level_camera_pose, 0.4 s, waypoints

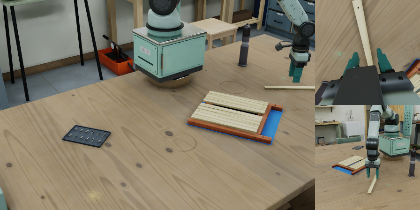R 600 718 1485, 0 100 0, -3 0 -100, 50. Camera 778, 0 50 87, 100 0 0
R650679621500600500497500400050

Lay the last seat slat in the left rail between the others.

R652681622500600500497500400050
